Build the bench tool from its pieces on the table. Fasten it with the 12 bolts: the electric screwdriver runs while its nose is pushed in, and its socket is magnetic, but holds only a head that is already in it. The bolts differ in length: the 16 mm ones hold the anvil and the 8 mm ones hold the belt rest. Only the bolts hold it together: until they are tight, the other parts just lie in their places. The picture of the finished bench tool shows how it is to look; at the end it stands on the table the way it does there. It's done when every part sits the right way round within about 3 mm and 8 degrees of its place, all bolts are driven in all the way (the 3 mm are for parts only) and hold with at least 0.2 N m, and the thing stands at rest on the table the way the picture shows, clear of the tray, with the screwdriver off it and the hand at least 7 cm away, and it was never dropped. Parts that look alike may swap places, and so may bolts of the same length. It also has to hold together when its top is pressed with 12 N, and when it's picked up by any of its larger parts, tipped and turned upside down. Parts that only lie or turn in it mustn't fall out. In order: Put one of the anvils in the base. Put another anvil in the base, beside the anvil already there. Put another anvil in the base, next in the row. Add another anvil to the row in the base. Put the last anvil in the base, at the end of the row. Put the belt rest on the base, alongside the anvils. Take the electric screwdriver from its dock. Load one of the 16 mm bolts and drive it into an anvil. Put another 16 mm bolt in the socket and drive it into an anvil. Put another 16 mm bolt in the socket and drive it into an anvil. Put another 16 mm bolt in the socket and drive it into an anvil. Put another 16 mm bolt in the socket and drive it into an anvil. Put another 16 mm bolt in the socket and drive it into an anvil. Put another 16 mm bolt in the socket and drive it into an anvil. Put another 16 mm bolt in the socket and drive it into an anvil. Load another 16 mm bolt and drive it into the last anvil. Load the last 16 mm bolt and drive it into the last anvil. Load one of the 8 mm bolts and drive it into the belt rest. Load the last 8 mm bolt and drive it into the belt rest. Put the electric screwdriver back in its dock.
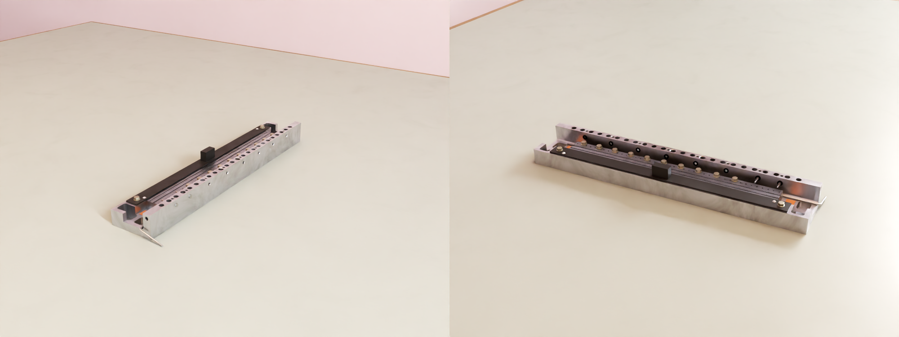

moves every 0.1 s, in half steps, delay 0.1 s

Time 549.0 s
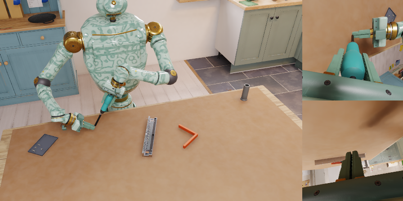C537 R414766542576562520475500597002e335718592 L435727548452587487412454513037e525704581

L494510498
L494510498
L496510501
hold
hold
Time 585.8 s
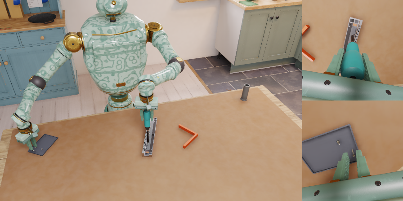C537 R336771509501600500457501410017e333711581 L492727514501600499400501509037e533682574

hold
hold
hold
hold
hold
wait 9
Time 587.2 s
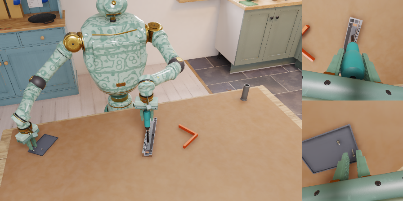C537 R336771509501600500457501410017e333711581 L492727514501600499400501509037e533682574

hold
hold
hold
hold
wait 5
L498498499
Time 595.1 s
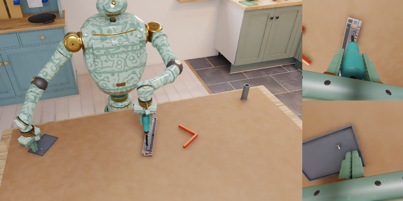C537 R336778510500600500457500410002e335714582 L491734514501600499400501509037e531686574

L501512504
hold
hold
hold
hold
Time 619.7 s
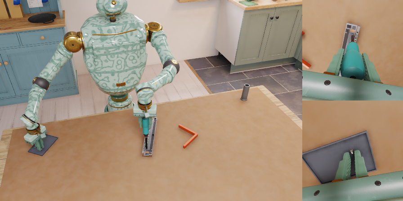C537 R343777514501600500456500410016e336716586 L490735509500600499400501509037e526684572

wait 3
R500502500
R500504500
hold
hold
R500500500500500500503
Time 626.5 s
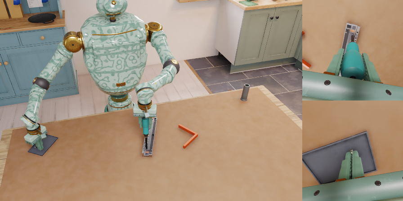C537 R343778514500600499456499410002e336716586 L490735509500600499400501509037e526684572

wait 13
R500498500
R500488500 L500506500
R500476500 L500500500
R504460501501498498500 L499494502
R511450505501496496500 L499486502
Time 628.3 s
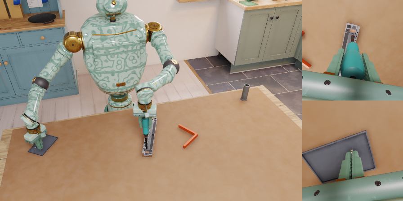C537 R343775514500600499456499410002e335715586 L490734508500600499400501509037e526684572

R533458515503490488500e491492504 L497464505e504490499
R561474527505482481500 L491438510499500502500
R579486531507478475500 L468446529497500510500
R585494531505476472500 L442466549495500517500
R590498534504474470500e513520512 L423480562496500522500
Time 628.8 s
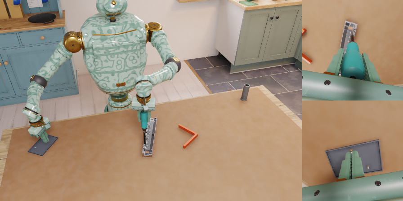C537 R354766518512599503468506406002e332714588 L487725511497600498400498509037e529681572

R592498537502474469500 L418484567496500524500
R592498537500476469500 L416484569495500526500
R591498539500476469500e523526516 L416484569495500526500
R589498538497476470500 L416486569495500526500
R589498538497478470500 L418488569495502526500e494540513
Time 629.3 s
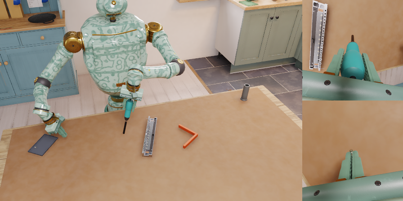C537 R379766528537592510493513401002e336719591 L465720528476597492403477510037e534686576

R587496538496478470500 L417486571495502526500
R585496537494478469500e536534520 L416486569493500525500
R585494537494480469500 L426496555494500521500
R585494537494480469500 L438508539498500516500
R569494529494484476500e539526518 L459516520500500508500
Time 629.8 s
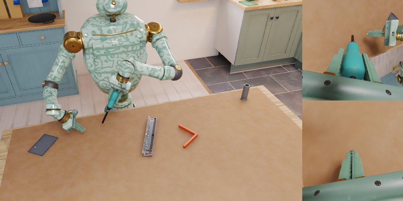C537 R402765538558580515517507402002e345728597 L444718546456589487411457512037e530697578

R548496521494490482500 L480518505
R526498513 L494510500
R509498504499498496500 L500502500
hold
hold
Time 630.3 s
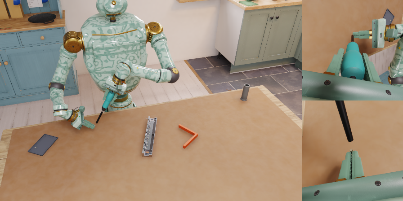C537 R414764542568571518526500403002e351732600 L438722548452587487412454512037e527701579

hold
hold
R499500502 L499496502499500502500
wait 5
L502498501
hold
hold
hold
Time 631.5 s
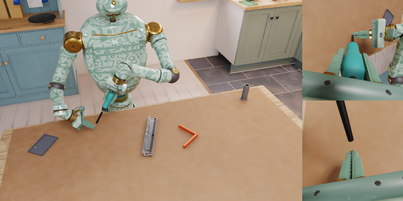C537 R414764542568571518526500403002e351732600 L438722548452587487412453512037e527701580

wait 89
L498500501
L493504504
L488508505
L488512505
L489512503
R500498500 L491508502
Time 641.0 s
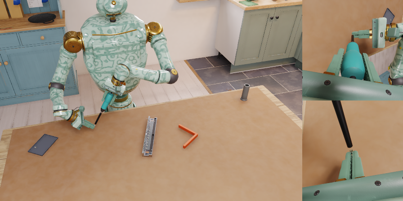C537 R414764542568571518526500403002e351732600 L436724548452587487412453512037e526702580

L496506501
L498506499
L498506499
L496506499
L494508498
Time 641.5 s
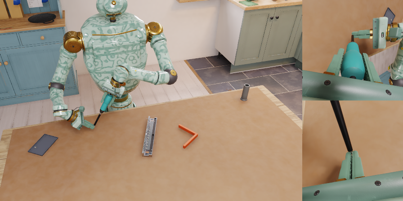C537 R413765542567572518526500403002e351732600 L434726548452587487413453512037e525704580

L494508498
R501494502501500498500 L496506501
hold
R504494501 L497504503
L499504502
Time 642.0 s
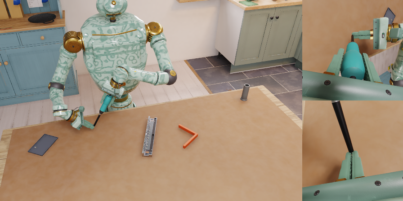C537 R413765542567572518526500403002e351732600 L434727548452587487413453512037e524705581

hold
L498502499e493506502
hold
L496502499
L498500501
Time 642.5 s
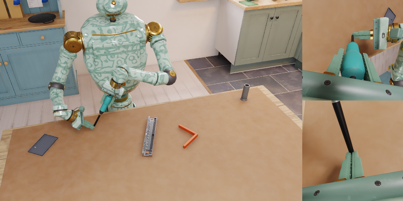C537 R413765542567572518526500403002e351732600 L434728548452587487412453512037e523705581

L499498502
L501496502
L503496503
hold
hold
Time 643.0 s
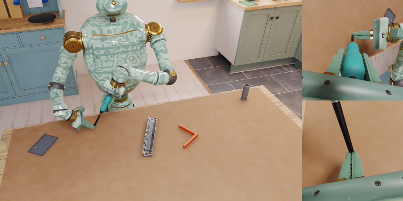C537 R413764542567571518526500403002e351732600 L434727548452587487412453512037e524705581

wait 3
L499498502
L499496502
L501496502
L502496501
L504496501
hold
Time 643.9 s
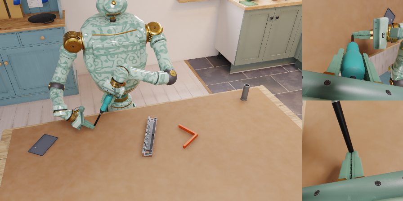C537 R414764542568571518526500403002e351732600 L434727548452587487412453512037e524705581

hold
hold
hold
hold
hold
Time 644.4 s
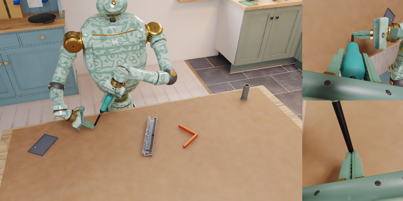C537 R414764542568571518526500403002e351732600 L435727548452586487413453512037e524705581

hold
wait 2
R499500502500500500515 L499498502
R499500502500500500509
hold
hold
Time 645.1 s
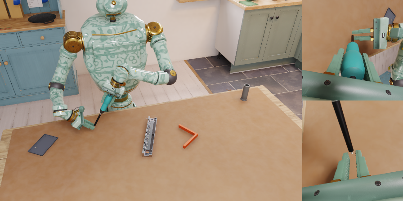C537 R413764542568571518526500403011e351732600 L435727548452587487412453512037e524705581

R500498500 L502496501
R494492498 L506488502
R485486496499500502500 L514478502
R468482489500502506500 L530472489501500496500
R449482482503506511504 L546474475502500492500
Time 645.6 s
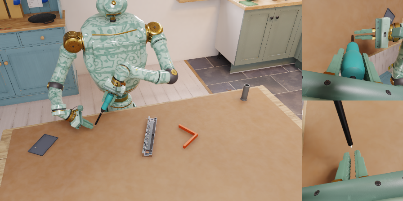C537 R411762542567572518526500403011e349731600 L437724548452587487412454512037e526703580

R426492474505510520500e460470485 L563484457504500486500
R408504472505516528500 L575494443503500482500
R400506471504518530500 L582498439503500480500e521466491
R398504473504518532500 L586500440504500478500
R396504470504520532500e464464486 L589498439506500479500
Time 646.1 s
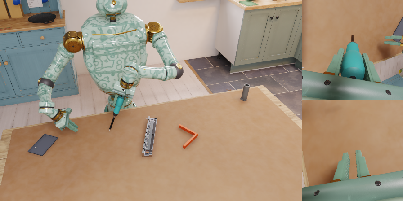C537 R389762534552584514512509401015e338722596 L456722535466594491406467511037e532693578

R397504467504522532500 L588494434505500481500
R400504465502522532500e477472486 L582496433503500480500
R402504466500520531500 L578500432503500480500
R402506464498520532500 L580498434503500480500
R400506463498522532500e491484485 L580494440504500478500
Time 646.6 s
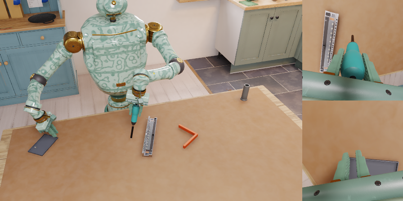C537 R361763525528596508489511401015e330714592 L479722516484599496402485510037e533684574

R400502465496524530500 L577500444504500478500
R402500466494522530500 L570508446503500480500
R413512471495518526500 L549520463
R435526481495514519500e512510493 L523530483500500494500
R465530493495508511500 L507528498
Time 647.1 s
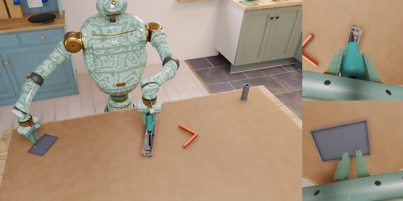C537 R336766516504600502468503405015e328710588 L496725504499600500400499510037e525678570

R491526502 L499520502
R501516504499500502500 L498510501
hold
R502500501
hold
hold
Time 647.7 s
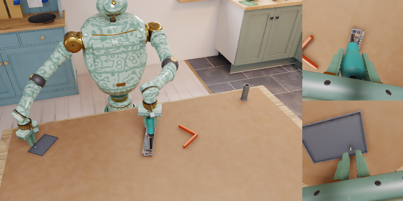C537 R333770516500600501466501406015e331712588 L496729503500600500400500510037e524680570

hold
hold
hold
hold
hold
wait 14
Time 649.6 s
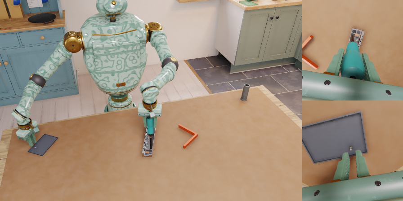C537 R333770516500600500466500406015e331712588 L496729503500600500400500510037e524680570

hold
hold
hold
hold
hold
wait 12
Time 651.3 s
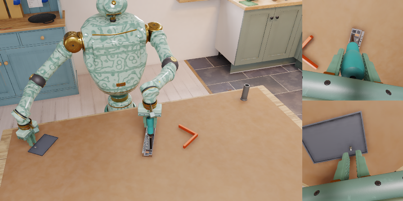C537 R333770516500600500466500406015e331712588 L496729503500600500400500510037e524680570

hold
hold
hold
hold
hold
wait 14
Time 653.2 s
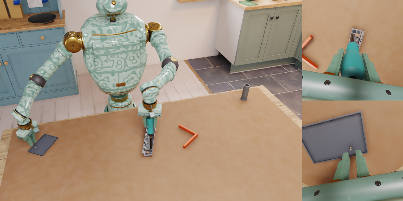C537 R333770516500600500466500406015e331712588 L496729503500600500400500510037e524680570

hold
hold
hold
hold
hold
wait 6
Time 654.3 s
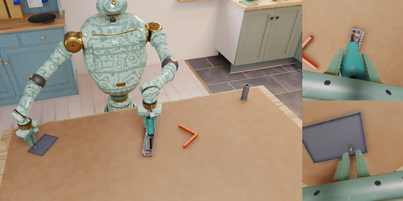C537 R333770516500600500466500406015e331712588 L496729503500600500400500510037e524680570

hold
hold
hold
hold
hold
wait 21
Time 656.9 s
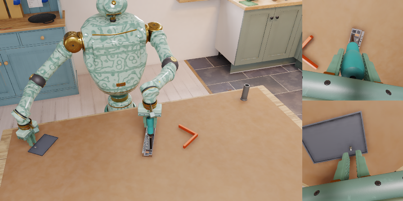C537 R333770516500600500466500406015e331712588 L496729503500600500400500510037e524680570

hold
hold
hold
hold
hold
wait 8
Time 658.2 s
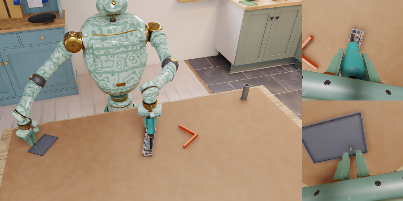C537 R333770516500600500466500406015e331712588 L496729503500600500400500510037e524680570

hold
hold
hold
L499498504
L498500506
L499502504
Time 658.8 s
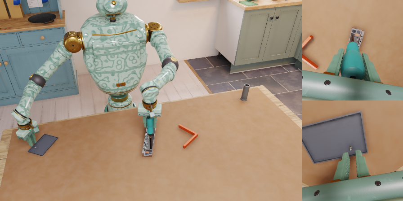C537 R333770516500600500466500406015e331712588 L496729504500600500400500510037e524680570

L499502502
L499502502
L499502502
L500502500
L500502500
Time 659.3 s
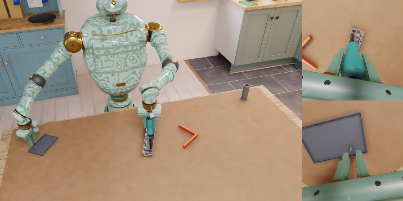C537 R333770516500600500466500406015e331712588 L496731504500600500400500510037e524681571

L500500500
L500500500
L499502502
L499504502
hold
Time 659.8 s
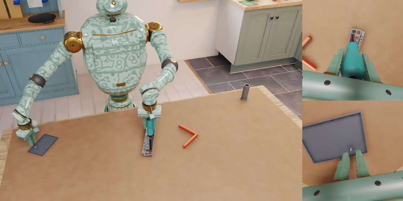C537 R333770516500600500466500406015e331712588 L496732504500600500400501510037e524681570

hold
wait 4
R499502502501500504500 L499500502
R497506503502500509500 L499506502
R497508503503500511500 L498510501
R499510502505500514503 L498512499
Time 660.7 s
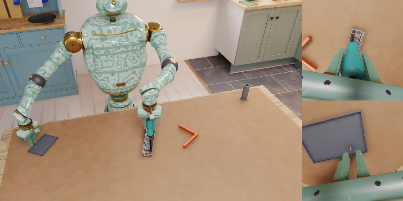C537 R333771516497600501466500406015e331712588 L496733504501600500400501510037e524682571

R499510502506500516500 L500512500
R497510503506500516495
R497510503506500516500
R497510503506500516500
R498508501503500513500
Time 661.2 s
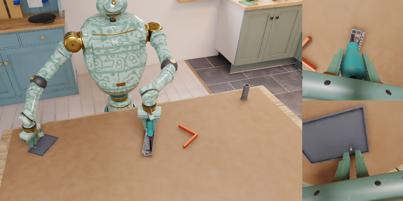C537 R332774517483598506466500406013e333713585 L496734504501600500401501510037e523682571

R500504500502500509500
hold
R500500500501500502500 L499510502
hold
hold
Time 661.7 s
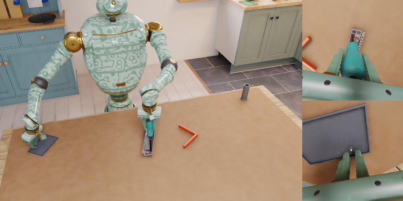C537 R332775517476597509466500406013e335714584 L496734504501600500401501510037e523682571

L502510501
hold
hold
hold
L500510500
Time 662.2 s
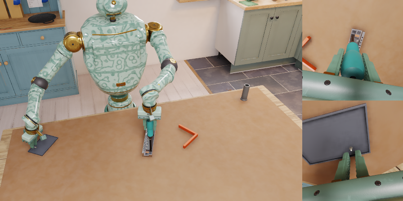C537 R332775517476597509466500406013e335714584 L496734504501600500400501510037e523682571

hold
hold
hold
hold
hold
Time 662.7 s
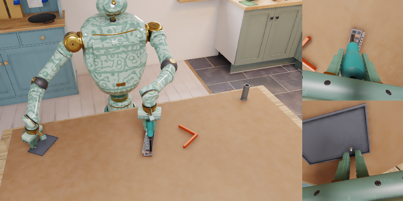C537 R332775517476597509466500406013e335714584 L496734504501600500400501510037e523682570

hold
hold
hold
hold
hold
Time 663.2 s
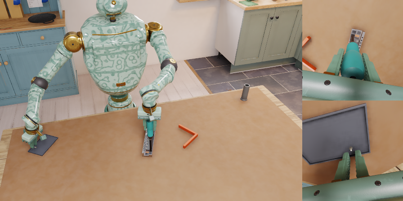C537 R332775517476597509466500406013e335714584 L496734504501600500400501510037e523682570

hold
hold
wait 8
R502500501
R504502499
R504506501
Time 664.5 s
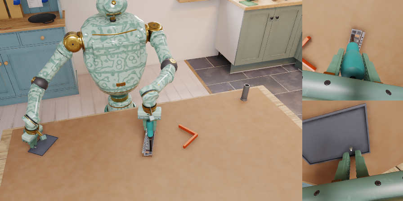C537 R332775517476597509466500406013e335714584 L496734504501600500400501510037e523682571

R502506501
R498506501
R498506501
R498504501
R500504500
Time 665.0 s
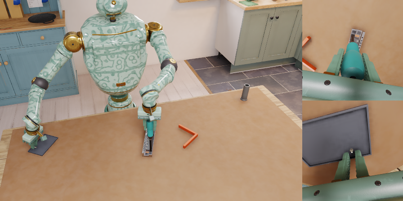C537 R332777517476597509466500406013e335715584 L496734504501600500400501510037e523682571

R500502500
hold
R501502498500500500497
hold
hold
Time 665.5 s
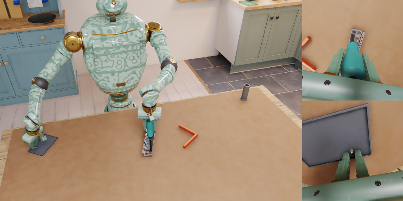C537 R332777517476597509466500406010e335715584 L496734504501600500400501510037e523682571

R500502500
hold
hold
R500502500500500500497
hold
hold
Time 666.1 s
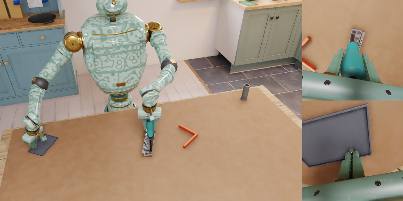C537 R332777517476597509466500406003e335715584 L496734504501600500400501510037e523682571

R500502500500500500497
hold
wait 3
R500502500500500500504
hold
hold
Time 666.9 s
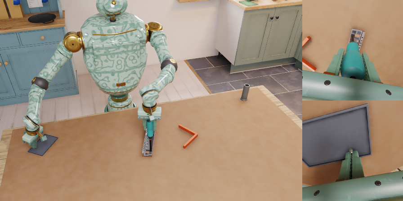C537 R332777517476597509466500406002e335715584 L496734504501600500400501510037e523682571

hold
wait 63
R502500499
R505498497
R507498498
R507498498
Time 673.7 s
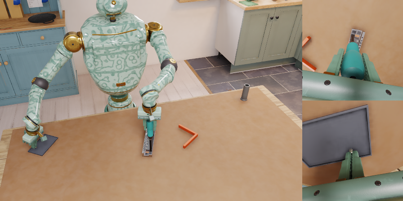C537 R332777517476597509466500406002e336715583 L496734504501600500400501510037e523682571

R505500497
R502502499500500500514
R502500501500500500508
R500500500
hold
